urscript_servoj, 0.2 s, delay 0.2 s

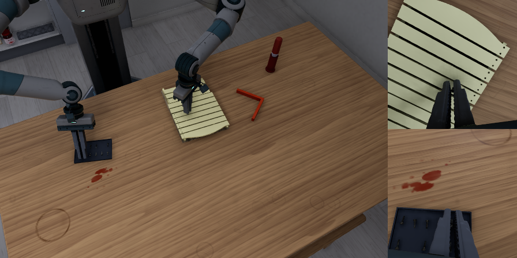R joints 92 43 -124 118 -137 70 -64, 612 -282 31, 46 -19 -87, -39 -92 0, 8. L joints 77 35 -89 98 -101 86 93, 613 177 62, 0 0 -100, 51 -86 0, 6. Torso joints 682. Base. Camera 1363 -197 1133, -50 27 -82, 46 89 2
servoj([1.6064, 0.7441, -2.1716, 2.0620, -2.3924, 1.2272, -1.1211]) # right
rq_move(240) # right
servoj([1.3460, 0.6175, -1.5459, 1.7151, -1.7713, 1.4924, 1.6291]) # left
rq_move(243) # left
set_torso([0.682])
set_base([0.000, 0.000, 0.0000])

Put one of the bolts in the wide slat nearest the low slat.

rq_move(238) # right
servoj([1.3364, 0.5645, -1.5489, 1.7321, -1.7868, 1.5001, 1.6990]) # left
rq_move(246) # left
set_base([0.000, 0.000, 0.0001])
